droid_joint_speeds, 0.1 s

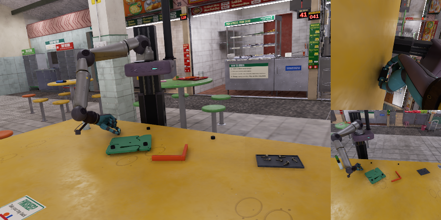R joints 52 99 39 64 146 -92 -37, 367 -113 19, -12 78 -62, -99 -15 0, 28, tips 15 18 124, 15 78 125, 7 43 64, -10 41 57, -21 41 52. Torso joints 818. Base. Camera 1673 361 421, -96 -15 -22, -13 99 -8

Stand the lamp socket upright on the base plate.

[0.02, -0.06, 0.02, 0.08, 0.01, -0.01, 0.03, 0.87, 0.000, 0.000, 0.000, 0.000, 0.000, 0.000, 0.000, 0.000, 0.000, 0.000, 0.000, 0.000, -0.003, 0.009, -0.007, 0.000, 0.000, 0.000, 0.00]
